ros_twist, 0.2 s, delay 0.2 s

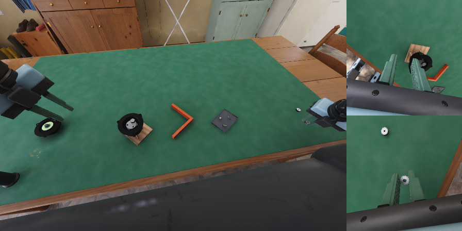R 370 -614 67, 27 -30 -92, -84 -53 -8, 17. L 465 265 208, 7 -24 -97, 70 -68 22, 27. Head -10 55. Camera 200 -13 495, 57 -10 -82, -17 -98 0

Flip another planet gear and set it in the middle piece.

right_twist: {linear: {x: 0.076, y: 0.207, z: 0.075}, angular: {x: 0.82, y: -0.08, z: 0.23}}
right_gripper: {position: 0.013}
left_twist: {linear: {x: -0.013, y: -0.206, z: 0.008}, angular: {x: -0.54, y: -0.46, z: -0.58}}
left_gripper: {position: 0.032}
head: {pan: 0.00, tilt: 0.00}
